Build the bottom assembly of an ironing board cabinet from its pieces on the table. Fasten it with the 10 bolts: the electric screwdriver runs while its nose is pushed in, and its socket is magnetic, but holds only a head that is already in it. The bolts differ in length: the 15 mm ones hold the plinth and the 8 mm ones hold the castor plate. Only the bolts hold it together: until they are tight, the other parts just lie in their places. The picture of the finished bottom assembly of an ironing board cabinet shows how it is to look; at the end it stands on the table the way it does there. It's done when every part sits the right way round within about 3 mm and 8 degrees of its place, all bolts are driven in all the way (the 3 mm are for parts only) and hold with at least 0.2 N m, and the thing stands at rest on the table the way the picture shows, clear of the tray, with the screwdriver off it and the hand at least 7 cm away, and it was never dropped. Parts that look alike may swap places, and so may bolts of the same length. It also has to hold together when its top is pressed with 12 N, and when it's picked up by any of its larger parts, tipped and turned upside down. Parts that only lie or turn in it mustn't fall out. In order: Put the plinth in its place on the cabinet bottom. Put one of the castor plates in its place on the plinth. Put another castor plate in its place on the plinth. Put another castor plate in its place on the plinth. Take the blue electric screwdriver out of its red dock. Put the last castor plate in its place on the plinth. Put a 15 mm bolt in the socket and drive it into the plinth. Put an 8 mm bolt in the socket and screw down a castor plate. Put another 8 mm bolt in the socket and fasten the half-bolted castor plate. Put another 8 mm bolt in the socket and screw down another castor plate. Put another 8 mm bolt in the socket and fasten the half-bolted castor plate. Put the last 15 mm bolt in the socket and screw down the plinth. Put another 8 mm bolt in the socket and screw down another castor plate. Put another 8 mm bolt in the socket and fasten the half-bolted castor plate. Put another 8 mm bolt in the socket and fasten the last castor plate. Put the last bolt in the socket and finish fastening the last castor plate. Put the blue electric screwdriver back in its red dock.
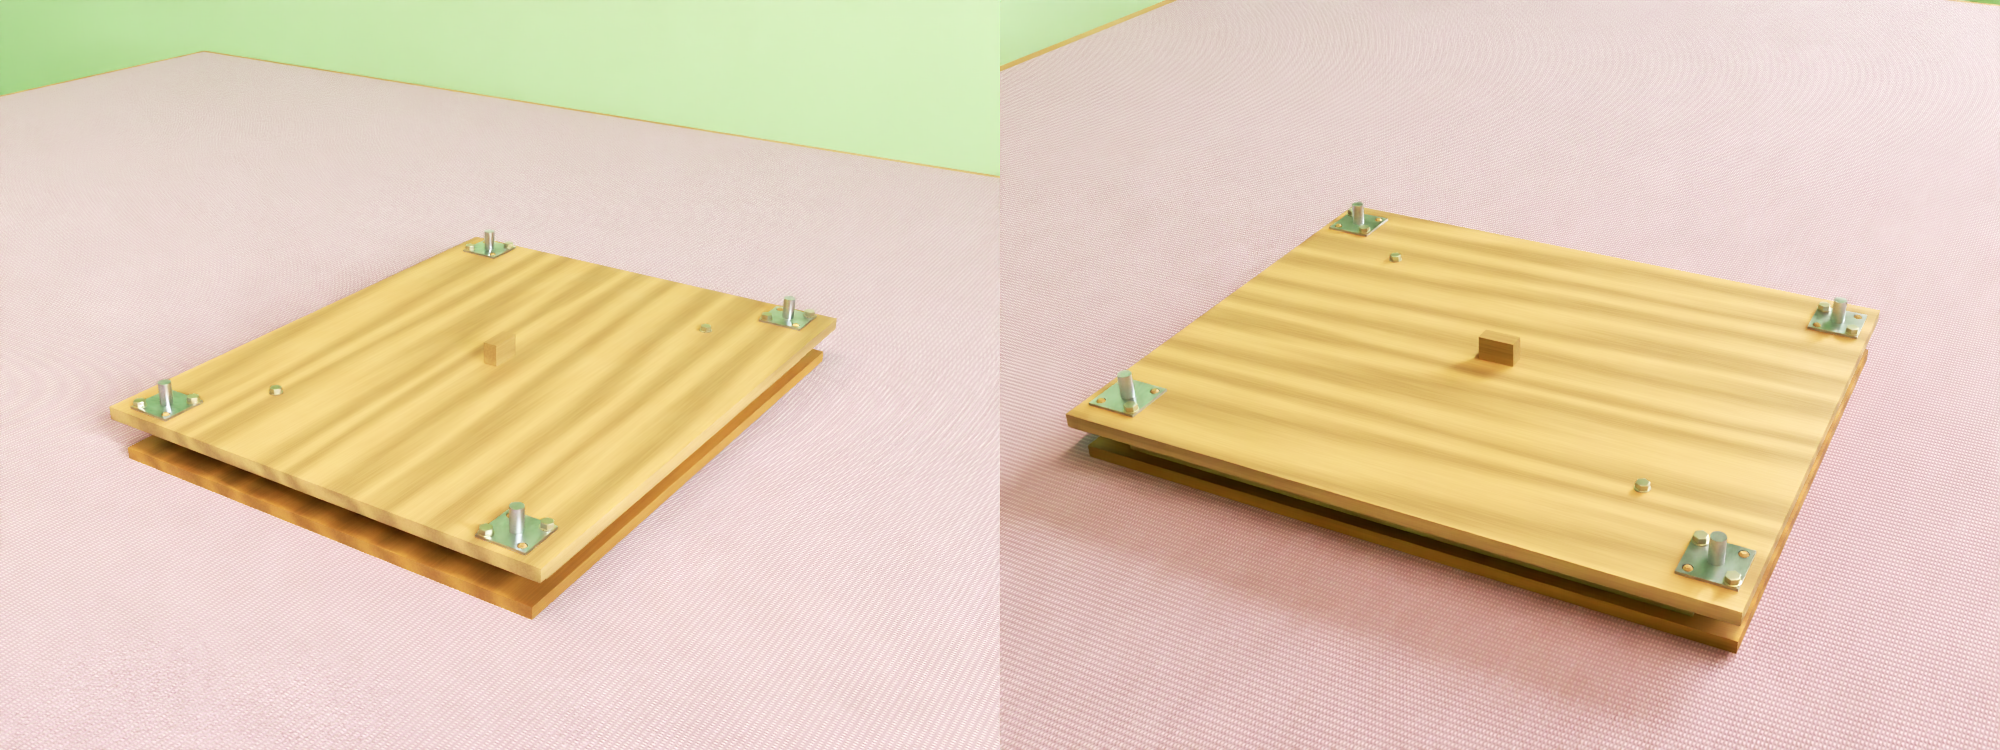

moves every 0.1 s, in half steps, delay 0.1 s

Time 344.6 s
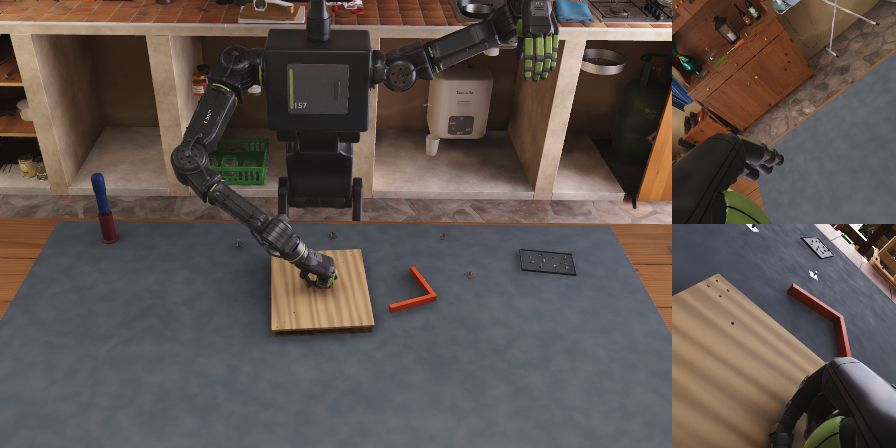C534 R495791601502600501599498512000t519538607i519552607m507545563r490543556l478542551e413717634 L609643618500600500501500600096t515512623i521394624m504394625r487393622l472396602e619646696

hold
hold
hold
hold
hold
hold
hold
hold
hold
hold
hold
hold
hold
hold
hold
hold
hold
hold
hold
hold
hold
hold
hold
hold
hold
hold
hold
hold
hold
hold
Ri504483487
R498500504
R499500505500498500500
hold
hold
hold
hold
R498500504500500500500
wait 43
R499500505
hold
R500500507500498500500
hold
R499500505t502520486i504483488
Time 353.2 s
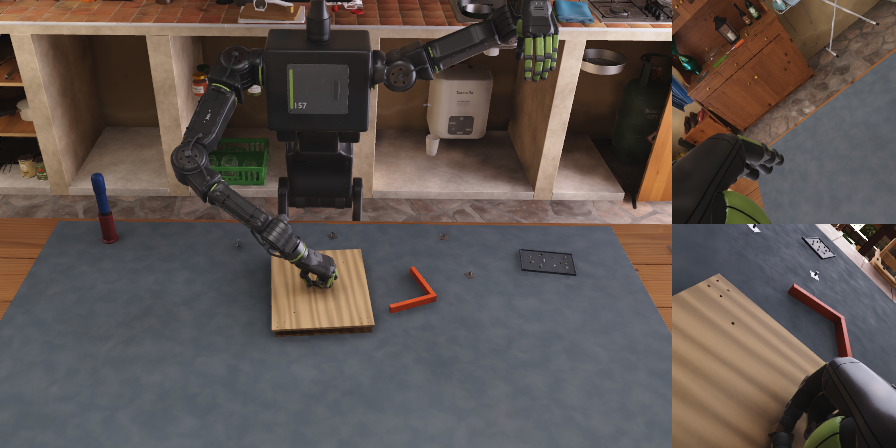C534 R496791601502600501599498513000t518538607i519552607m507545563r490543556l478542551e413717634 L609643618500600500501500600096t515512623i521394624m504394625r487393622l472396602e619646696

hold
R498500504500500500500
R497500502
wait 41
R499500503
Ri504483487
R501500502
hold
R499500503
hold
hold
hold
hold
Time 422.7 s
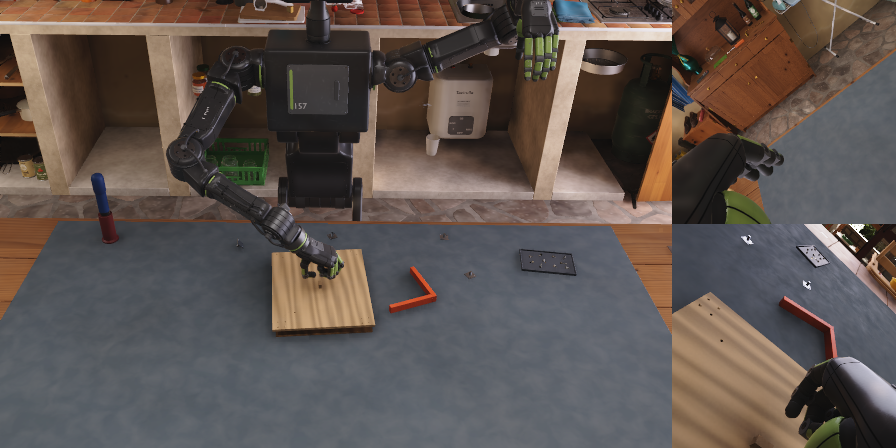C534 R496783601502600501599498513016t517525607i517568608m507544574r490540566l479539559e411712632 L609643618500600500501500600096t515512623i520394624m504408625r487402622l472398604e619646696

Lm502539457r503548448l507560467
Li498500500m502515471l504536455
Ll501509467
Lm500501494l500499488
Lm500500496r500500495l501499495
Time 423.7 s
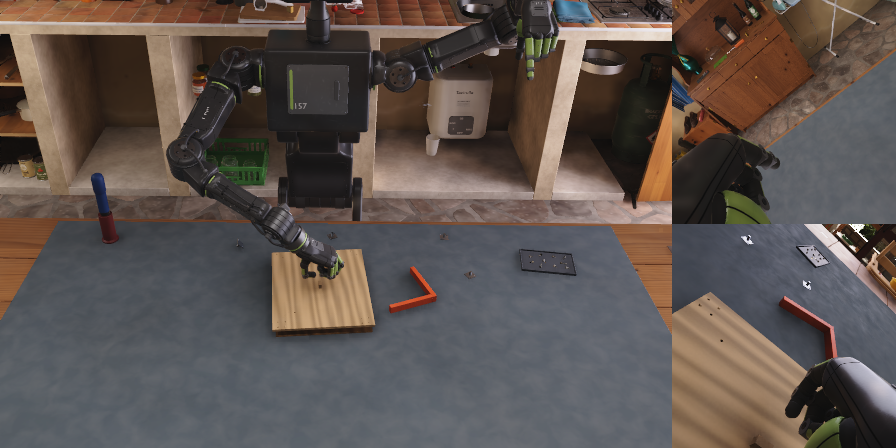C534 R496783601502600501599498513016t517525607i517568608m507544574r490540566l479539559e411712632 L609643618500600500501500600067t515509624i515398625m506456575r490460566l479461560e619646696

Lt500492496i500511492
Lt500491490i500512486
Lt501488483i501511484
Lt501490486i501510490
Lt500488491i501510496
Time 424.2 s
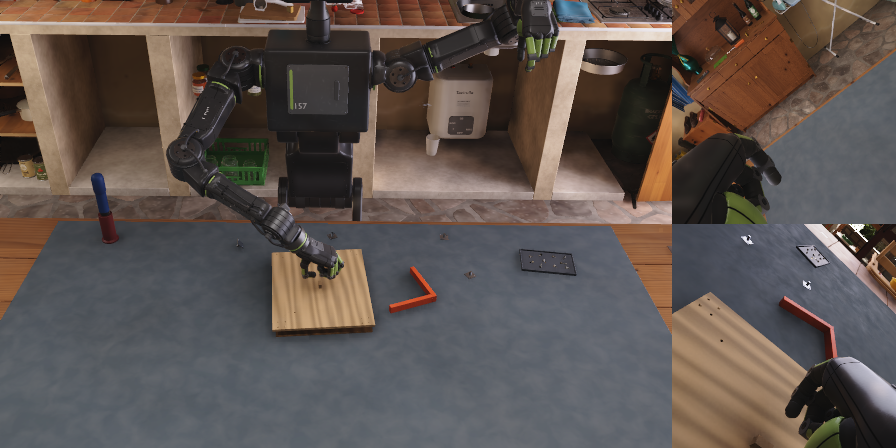C534 R496783601502600501599498513016t517525607i517568608m507544574r490540566l479539559e411712632 L609643618500600500501500600032t517487611i516423609m506456575r490460566l479461560e619646696

Lt501489498i501508500
Lt501489499
Lt500496500i500501500
Lt500499499i501506498m500500499r500500499l500500499
Lt501491496i503515493m500500497r500500497l500500498
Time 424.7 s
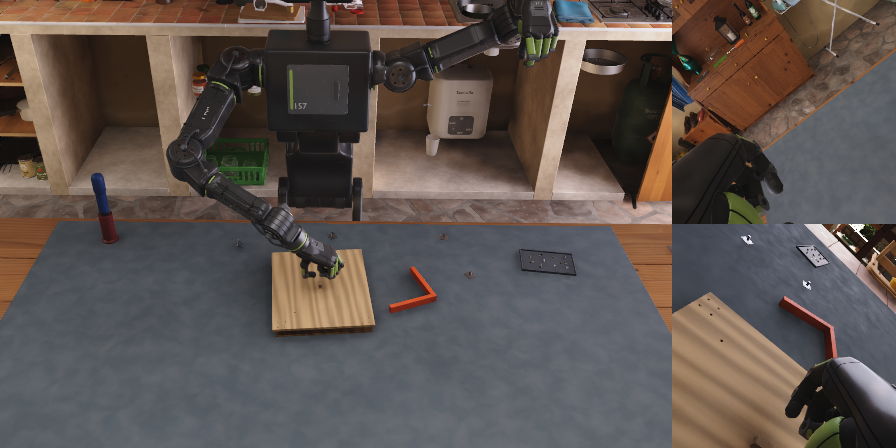C534 R496783601502600501599498513016t517525607i517568608m507544574r490540566l479539559e411712632 L609643618500600500501500600014t517473606i517432608m506456574r490460566l479461559e619646696

Lt502481491i504522488m500500497l501500497
Lt502483493i503515493m500500497r500500497
Lt499508504i497488507m500500503r500500502l500500502
Lt499510504m500500502r500500502
Lt499510504m500500502l500500502
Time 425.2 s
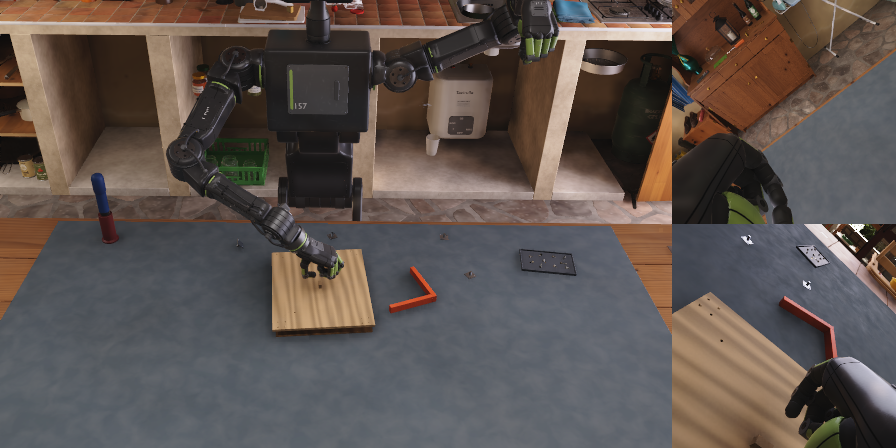C534 R496783601502600501599498513016t517525607i517568608m507544574r490540566l479539559e411712632 L609643618500600500501500600001t518465604i519442605m506457573r490460564l479461558e619646696

Lm500500501r500499501l500500501
hold
Li500499500
hold
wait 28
B499496500
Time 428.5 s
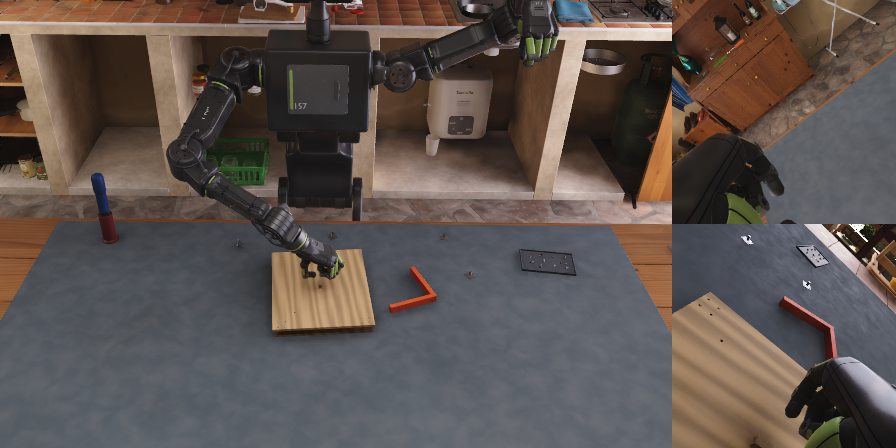C534 R496783601502600501599498513016t517525607i517568608m507544574r490540566l479539559e411712632 L609643618500600500501500600011t517472606i518434608m506456574r490459566l479461560e619646696

B498488500
R495496503 B496479500
B494472500
B493465500
B492458500
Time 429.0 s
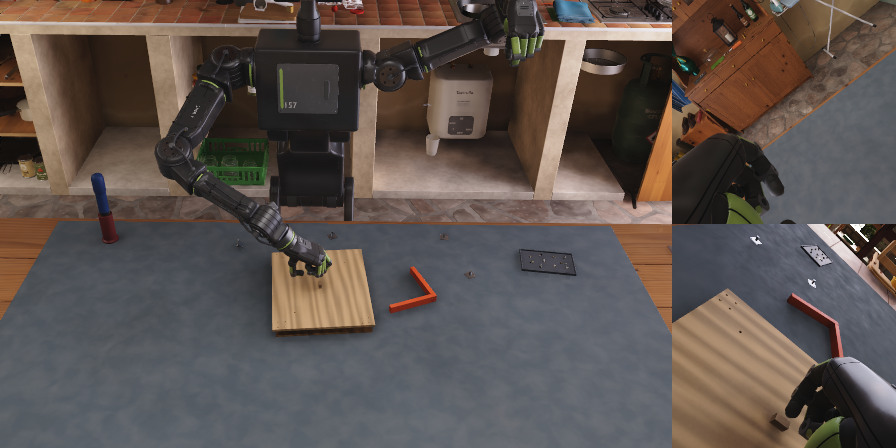C534 R484782604502600501599498513016t517525607i517568608m507544574r490540566l479539559e398712635 L597643621500600500501500600011t517472606i518434608m506456574r490459566l479461560e607645699

B490451500
B489446500
B489441500
B488437500
B487434500
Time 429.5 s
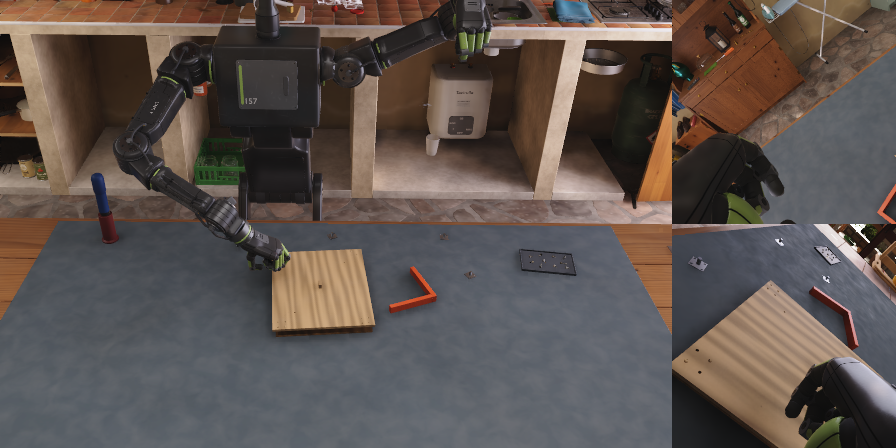C534 R455782610502600501599498513016t517525607i517568608m507544574r490540566l479539559e369712641 L568643627500600500501500600011t517472606i518434608m506456574r490459566l479461560e577646705

R498498501 B486432500
B486430500
B486430500
B486431500
B486432500
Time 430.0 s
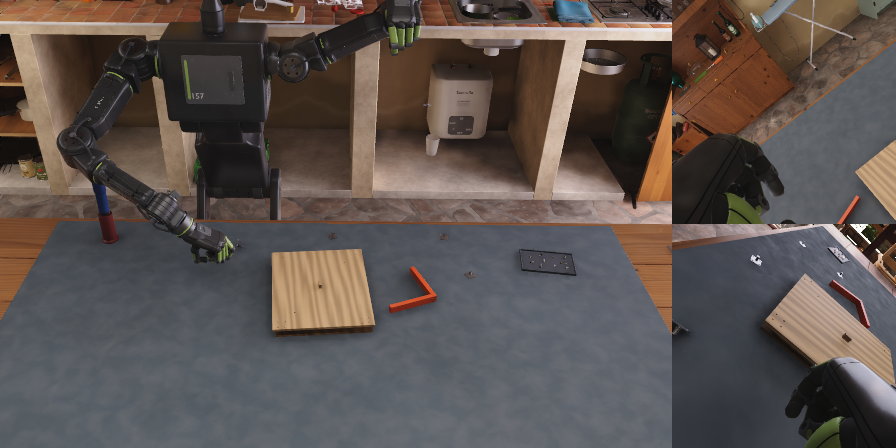C534 R417782618502600501599498513016t517525607i517568608m507544574r490540566l479539559e331712649 L530643635500600500501500600011t517472606i518434608m506456574r490459566l479461560e540646713

B487435500
B488438500
B489442500
B489447500
B490453500
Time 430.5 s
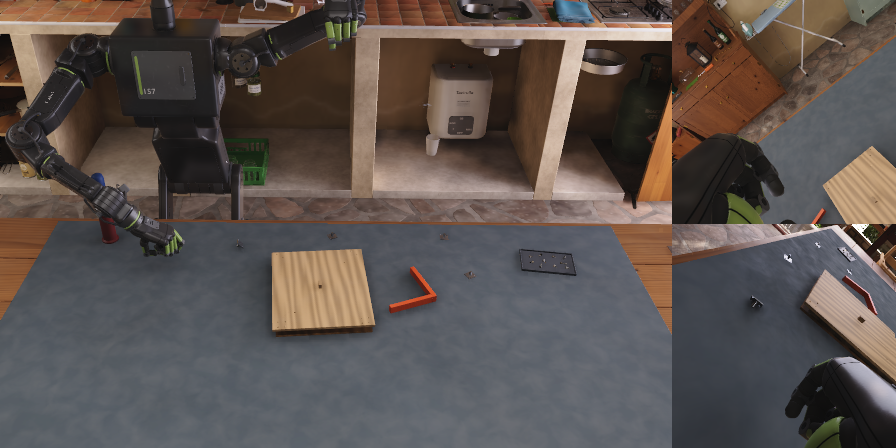C534 R387782624502600501599498513016t517525607i517568608m507544574r490540566l479539559e305712655 L500643641500600500501500600011t517472606i518434608m506456574r490459566l479461560e513646719

B492459500
B494466500
B495474500
B496481500
B498489500
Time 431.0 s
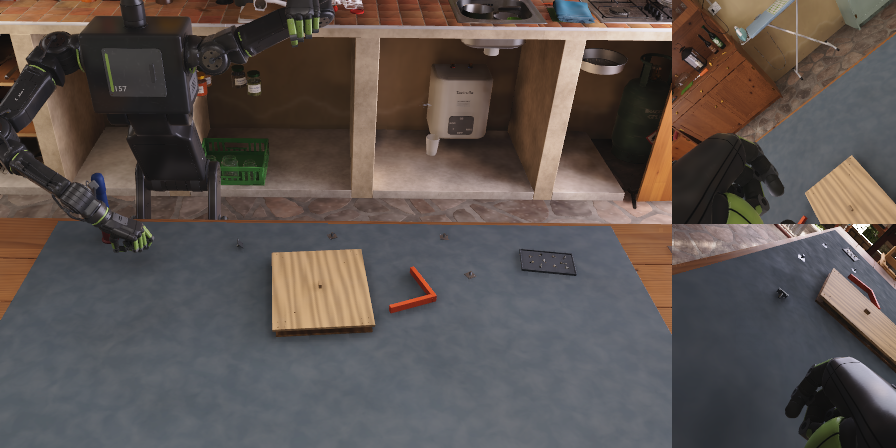C534 R367783628502600501599498513016t517525607i517568608m507544574r490540566l479539559e282712659 L479643645500600500501500600011t517472606i518434608m506456574r490459566l479461560e490646723

hold
hold
hold
hold
hold
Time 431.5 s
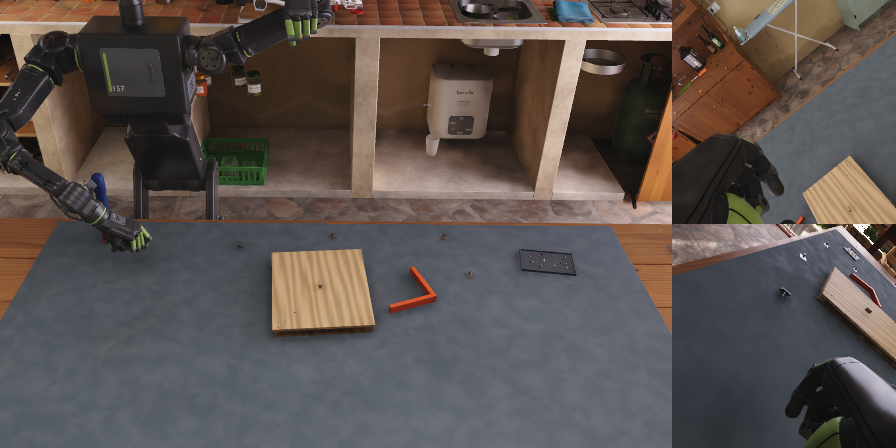C534 R367783628502600501599498513016t517525607i517568608m507544574r490540566l479539559e281712660 L480644645500600500501500600011t517472606i518434608m506456574r490459566l479461560e489646724

hold
hold
hold
hold
hold
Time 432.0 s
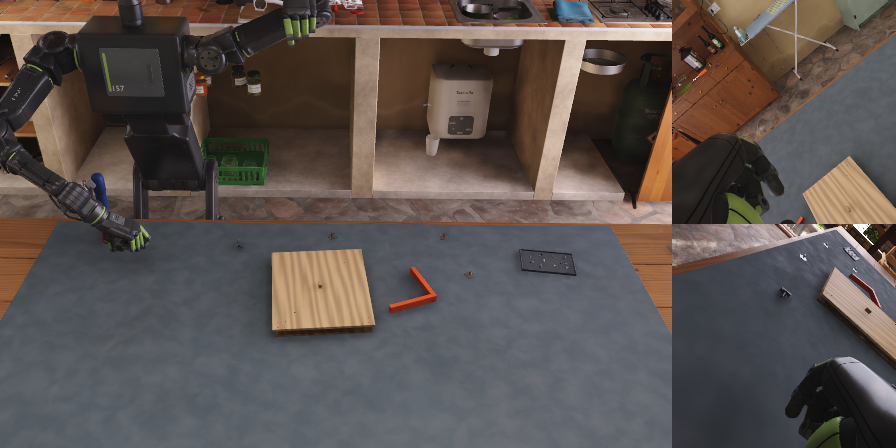C534 R366782629502600501599498513016t517525607i517568608m507544574r490540566l479539559e281712660 L479643645500600500501500600011t517472606i518434608m506456574r490459566l479461560e489646724

hold
hold
hold
hold
hold
hold
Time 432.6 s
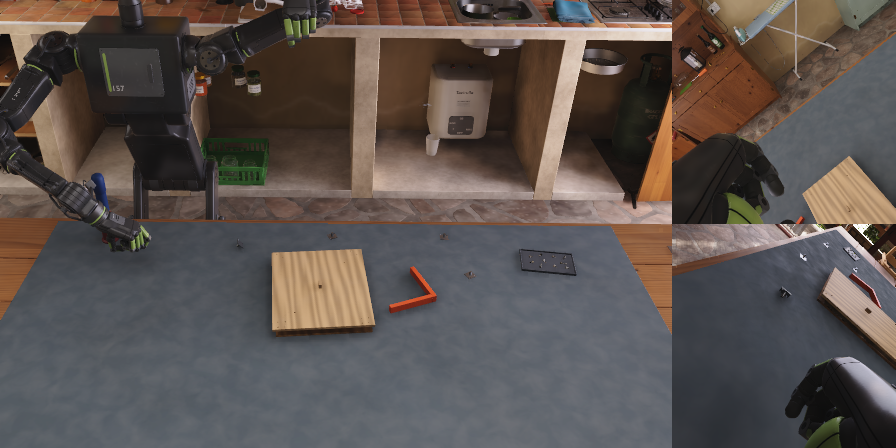C534 R366782629502600501599498513016t517525607i517568608m507544574r490540566l479539559e281712660 L479643645500600500501500600011t517472606i518434608m506456574r490459566l479461560e489646724

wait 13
R498494501 L497494502
R497490502
R497484502 L493500504
R495480503500502500500 L490512506
R486472499500506500500 L486532508500498500500
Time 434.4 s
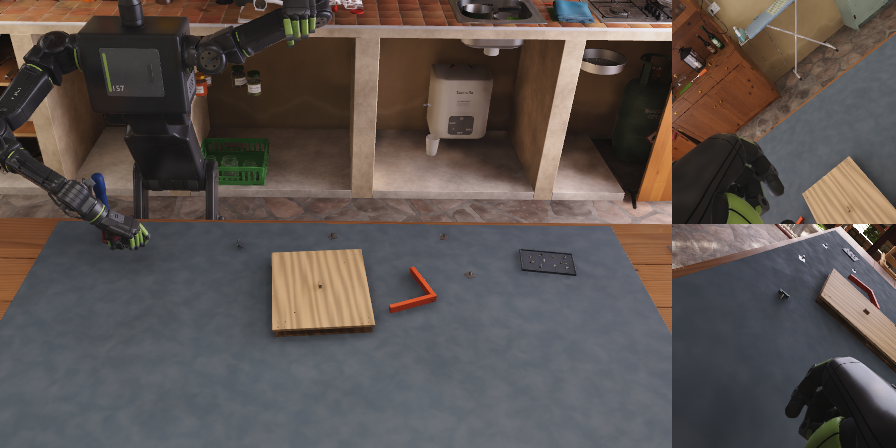C534 R366780629502600501599498513016t517525607i517568608m507544574r490540566l479539559e280712659 L479644645500600500501500600011t517472606i518434608m506456574r490459566l479461560e489646724

R475464497500510500500 L482550509t500499500i500501500
R458458493500518500500 L476568507500498500500
R443456491500524500500 L473582509500498500500
R427454488500528500500 L471590511500498500500
R419454486499532498500e430460531 L471592511500496500500
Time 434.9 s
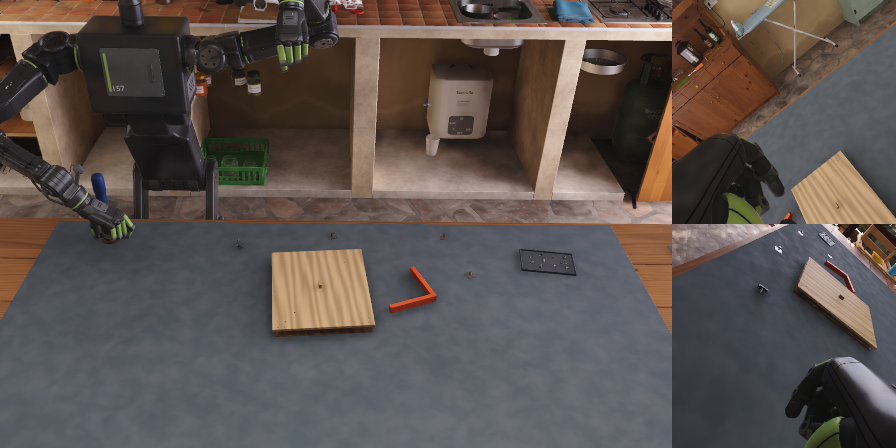C534 R356770627502600500600499497016t517525607i517568608m507544574r490540566l479539559e270706662 L474661647500600500499500600010t517471606i518435608m506456574r490459566l479461560e494660724

R415452484499536498500 L471596511t500498499i500503499m500500499l500500499
R413450485502536499500 L471596511500498500500t501495498i501505498m500500497r500500497l501500497
R415450484502536499500 L471598511500498500500t501493497i501507497m500500497
R417452483501536502500 L471596511502496499500t501496499i501504499m500500497r500500497l501499497e485604491
R417452483501534502500 L471594511t499503502i499497502m500500502r500500502l500500502e484582512
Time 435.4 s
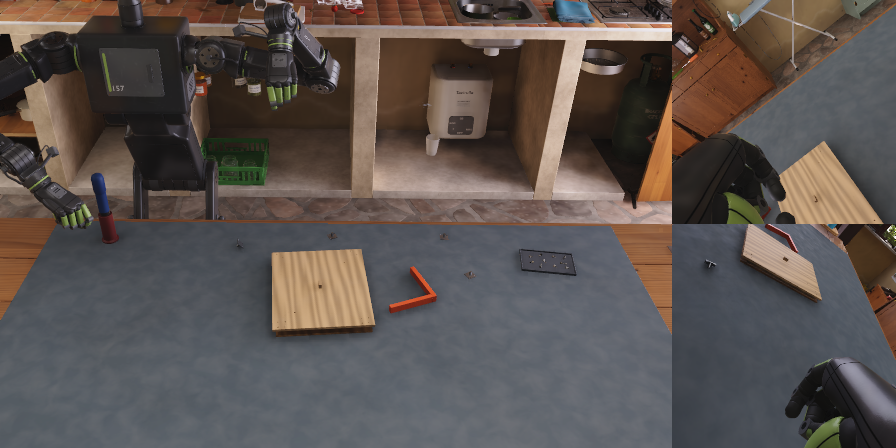C534 R331756621502600499592498461016t517525607i517568608m507544574r490540566l479539559e249694675 L466691649500600500496500600001t518465604i519441605m506457571r491460563l479461556e495696718

R416452486500534500500 L472594512502498499500m500500502l500500502e483572529
R417452487500536500500 L474596511500498500500m500500502
R416450486500536500500 L474594511500498500500m500500502r499500501l500500501
R415452484500536500500 L473596509500496500500l500500501
R415454484500536500500 L473596509i500501500r500500501e466564544
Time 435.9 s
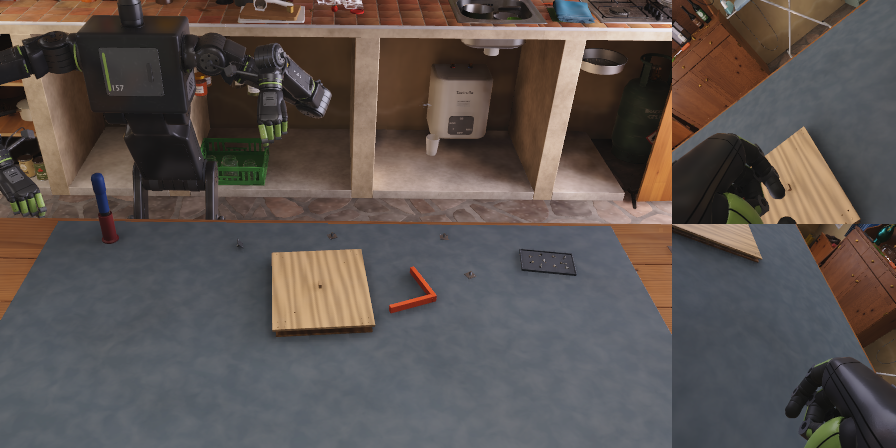C534 R308744617502600499574498433016t517525607i517568608m507544574r490540566l479539559e239687689 L459717652500600500493500600007t517469606i518437608m506457574r490460565l479461559e487718726

R418454485500534500500 L475596508500498500500t500499500
R422456487500532500500 L476594510500498500500
R433462487498528501500e486480527 L473596509499498498500
R447472490501522502500 L473598509499496498500
R464478494501516502500 L475596508
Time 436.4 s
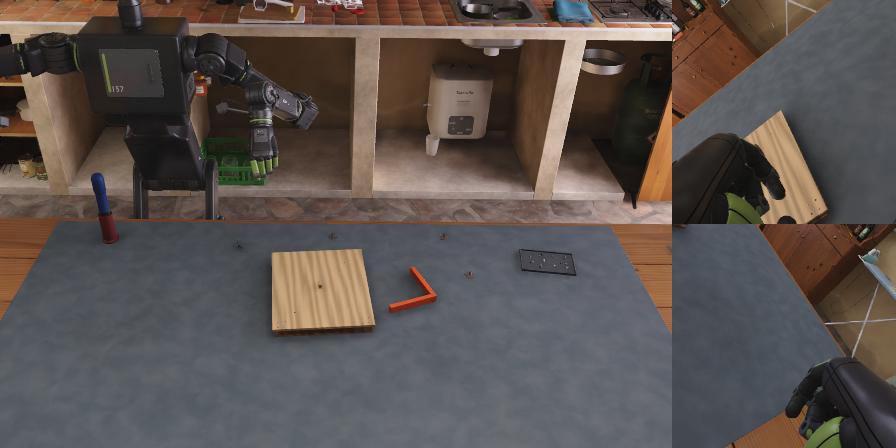C534 R289734613502600498553498415016t517525607i517568608m507544574r490540566l479539559e234683698 L452744654500600500490500600006t517468606i518438608m506457574r490460566l479461559e476732739

R477484497500510500500 L475594508500498500500
R490492499 L475596508500498500500
L476596510500496500500
L476596510
L476592510498498501500
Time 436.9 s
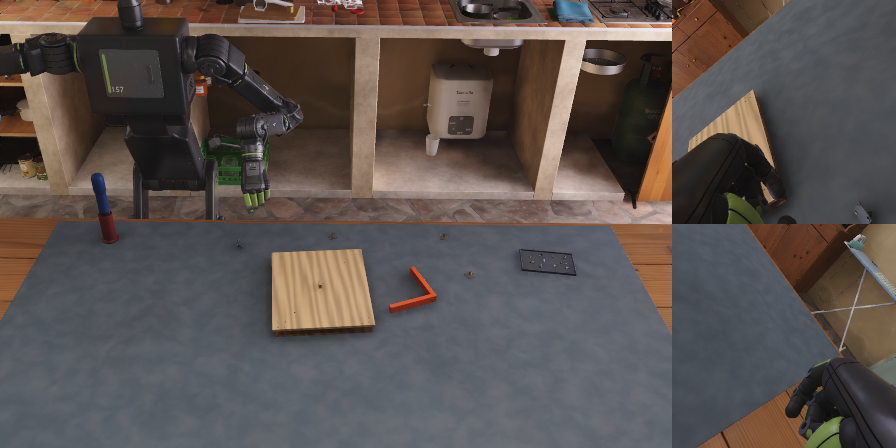C534 R286732613502600498549498413016t517525607i517568608m507544574r490540566l479539559e234682699 L445771656500600501488499599006t517468606i518438608m506457574r490460566l479461559e464740751

L479582508498498501500t501498499i501503499m500500499r500500499l500500499
L483570506t501496498i501505498m500500497r500500497l500500497
L488552503499498498500t500500501i499500500m500499500r499500500l500500501
L494536501i500498501m500500501r500500501
L498520501t500502501i500498501m500500502l500500502
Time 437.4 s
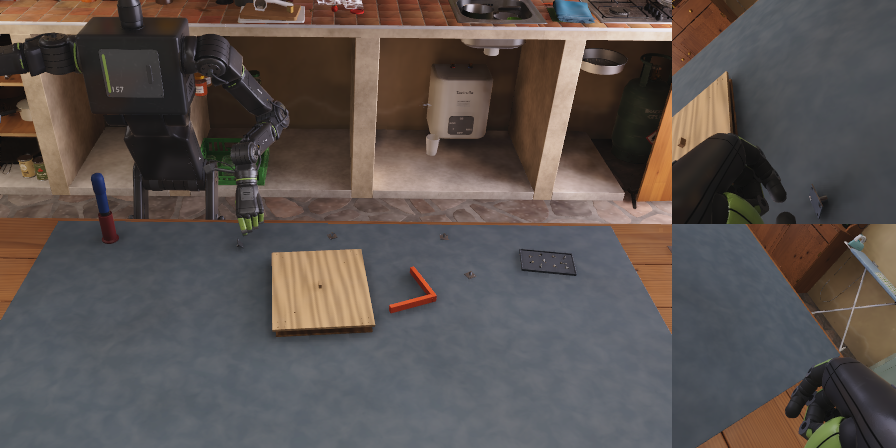C534 R286732613502600498549498413016t517525607i517568608m507544574r490540566l479539559e234682699 L440788657501600500486500599004t518467606i518439608m506456573r490460565l478461559e455744755

L501510502t500501500
hold
hold
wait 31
L497500499t500499499i500501499
L491500496t500496498i500504498m500500498r500500499l501500498
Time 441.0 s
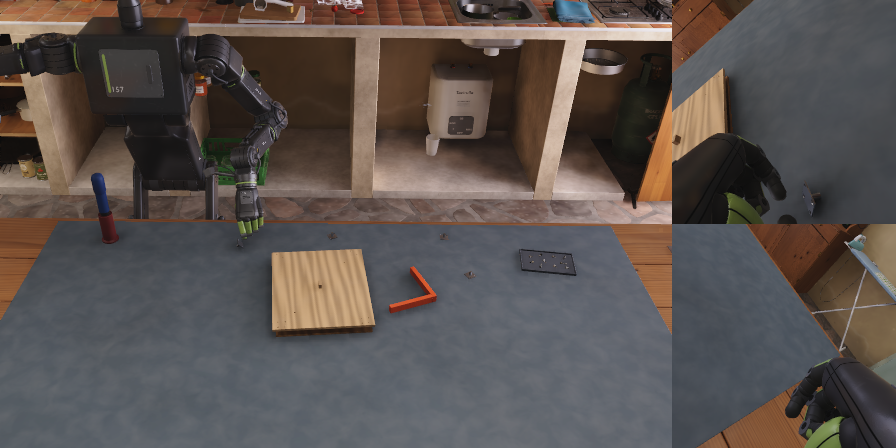C534 R286732613502600498549498413016t517525607i517568608m507544574r490540566l479539559e234682699 L440789657501600500486500599005t518468606i518439608m506457574r490460566l478461560e454745756

L480500491t500495498i500505498m500500497r500500497l501500497
L468502487t501495498i501505498m500500497
L468506487t500497499i500502499m500500497r500500497l501500497
L476512491t500497500i500502500m500500497r500500497
L488520496499502503500i500502500m500500497r500500497l501500498
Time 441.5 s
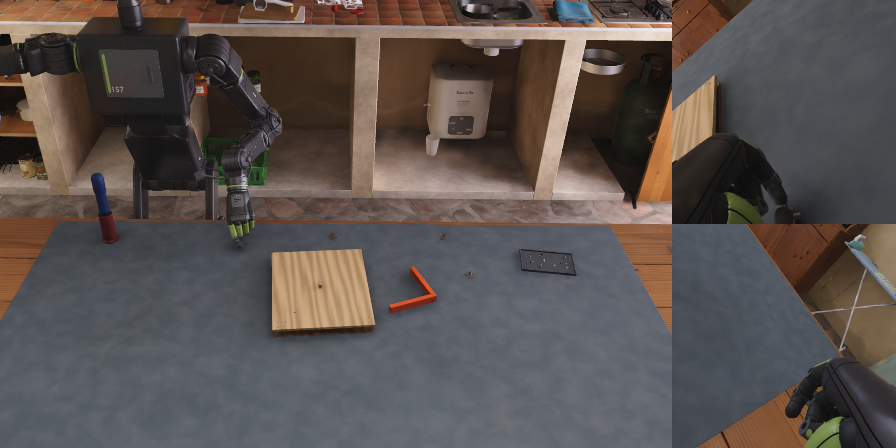C534 R286732613502600498549498413016t517525607i517568608m507544574r490540566l479539559e234682699 L433791654501600500486500599000t518461604i519444605m507457569r490460561l479461556e449749752

L497524499t500497500i500503500m500500497r500500497l500500498
L504522502500500500500t500497499i500503499m500500497r500500497l500500498
L509512504t499503502i499498502m500500505r500500504l500500503
L515502502l500500504
L518496503t500503502
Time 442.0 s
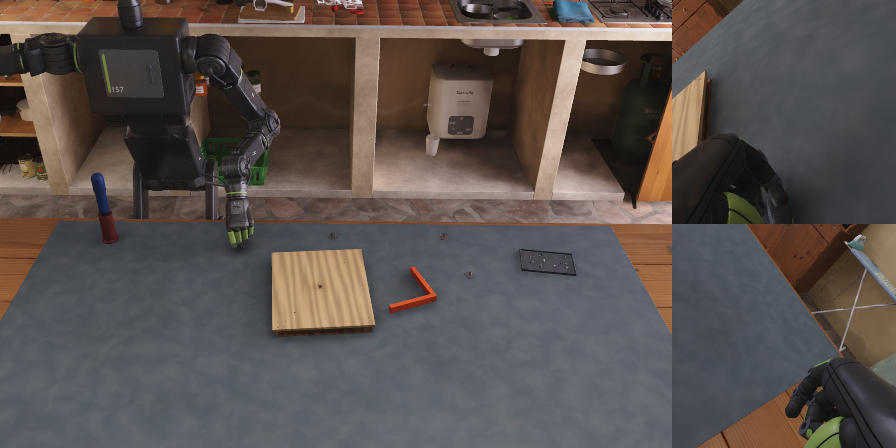C534 R286732613502600498549498413016t517525607i517568608m507544574r490540566l479539559e234682699 L434796654500600500487500599000t517462606i519444607m507457571r491460563l479461557e449748753

L518492503i500499501m500500502r499500502l500500502
L518492503m500500502r499500502l500500502
L519492505r500500502
L519494505
L521494504t500501500i500499500
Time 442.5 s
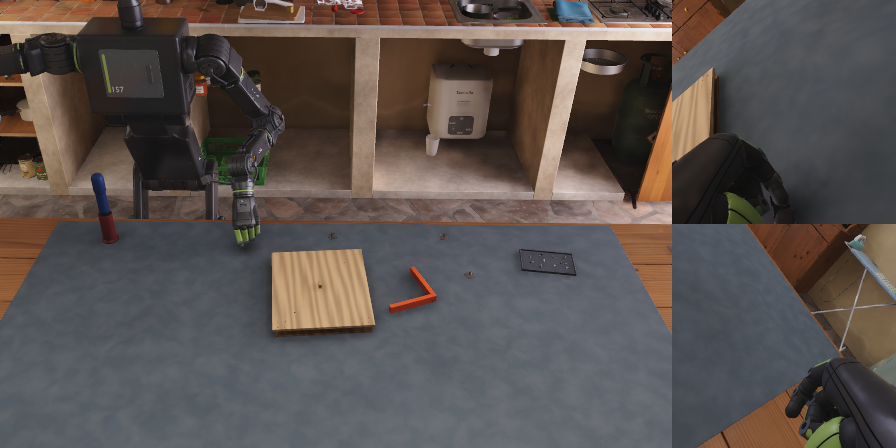C534 R286732613502600498549498413016t517525607i517568608m507544574r490540566l479539559e234682699 L439794655500600500487500599000t518463607i519443608m507457574r490460566l479461559e452747753

L522496505
R501498502 L524494509t500504500i499496500
L525492510
L525492510t500504500i499496500
L519494507
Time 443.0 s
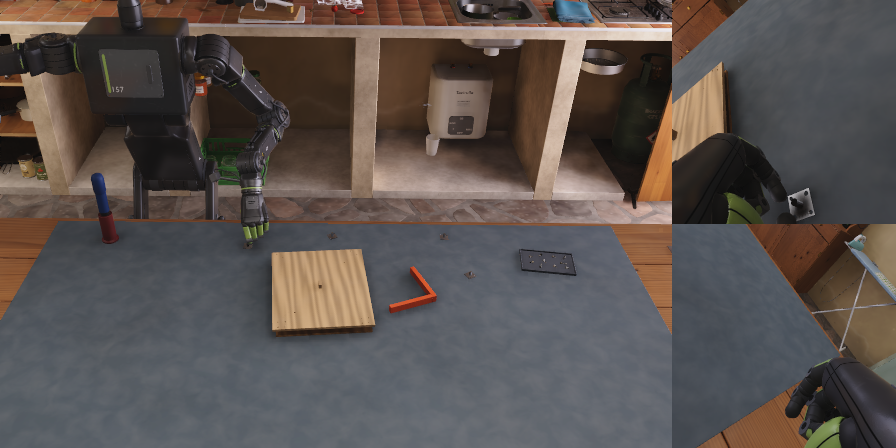C534 R286732613502600498549498413016t517525607i517568608m507544574r490540566l479539559e234682699 L445793657500600500487500599004t517467606i518439608m507457574r490460566l479461559e457743756

L510496505
hold
L503498501
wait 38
L500500500500502500500
L497500499498506501500i500501500
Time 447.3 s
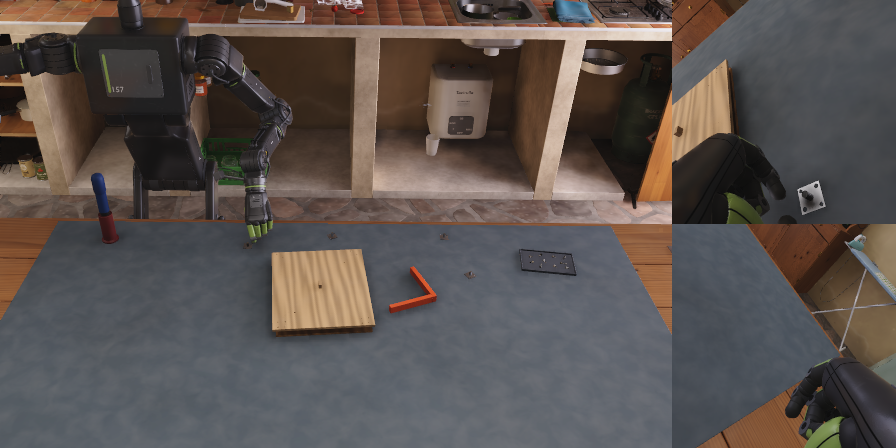C534 R286732613502600498549498413016t517525607i517568608m507544574r490540566l479539559e234682699 L447792657500600500487500599006t517468606i518438608m507457574r490460566l479461559e458742756

L492502495498514501500
L489506493497520499500
L489508490497520499500t500499500
L488510491498520501500i500501500
L491512494498516501500
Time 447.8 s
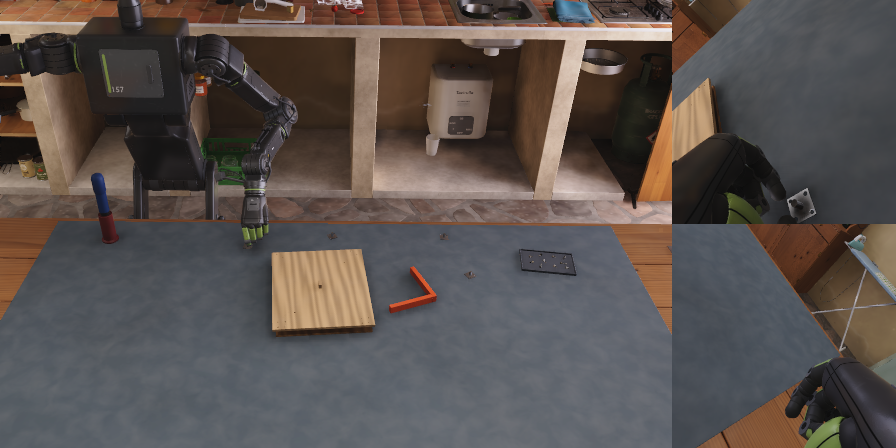C534 R286732613502600498549498413016t517525607i517568608m507544574r490540566l479539559e234682699 L444794655500600498504502600005t518468606i518439608m507457574r490460566l479461559e464739753

L493514497498510501500t500499500
L497514499t500499500
L500512500
L501508502
L501504502
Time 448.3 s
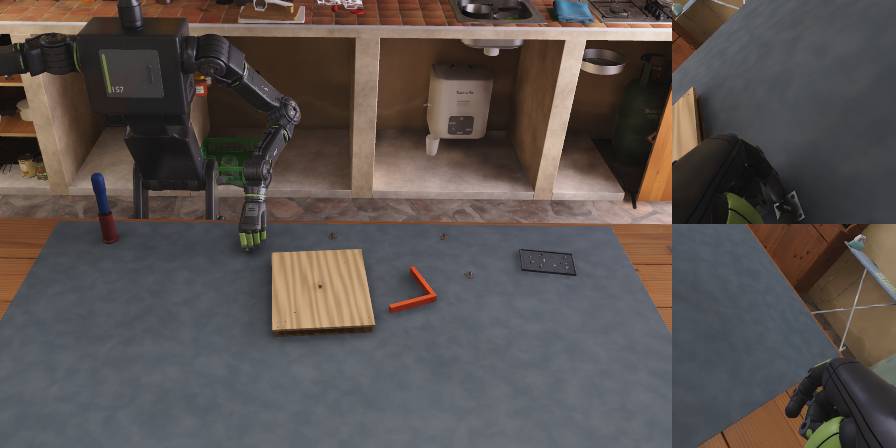C534 R286732613502600498549498413016t517525607i517568608m507544574r490540566l479539559e234682699 L443798654500600498508502600004t518467607i518439608m507457574r490460566l479461559e464739752

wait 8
Lt500499500
hold
Li500501500
hold
hold
hold
hold
Lt500501500
hold
hold
Li500499500
hold
hold
hold
L499496503
Li500500501
hold
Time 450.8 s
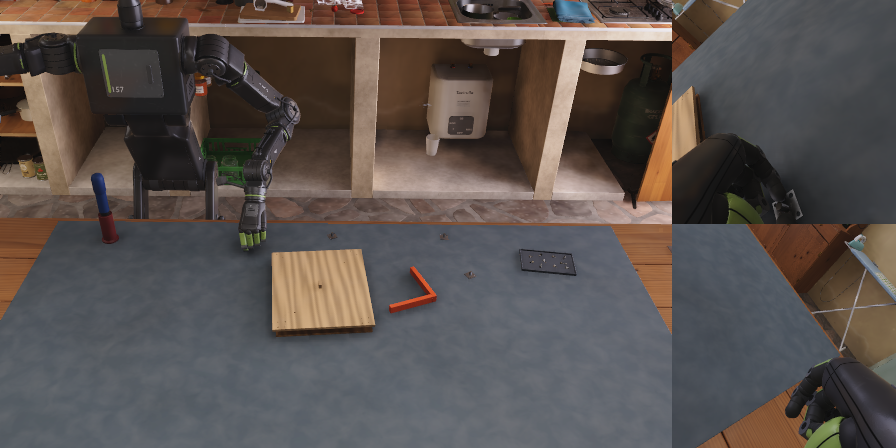C534 R286732613502600498549498413016t517525607i517568608m507544574r490540566l479539559e234682699 L443798654500600498508502600003t518467606i518440608m507457574r490460566l479461559e464739752

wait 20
Lt500498500i500502499
L500498500t500498499i500503498r500500499
Lt500497498i500504498m500500497r500500497l500500498
Ll501500497
Lt500499500i500501500m500500497r500500497
Lt500499500i500501500m500500497r500500497l501499498
Lm500500497r500500497l500500498
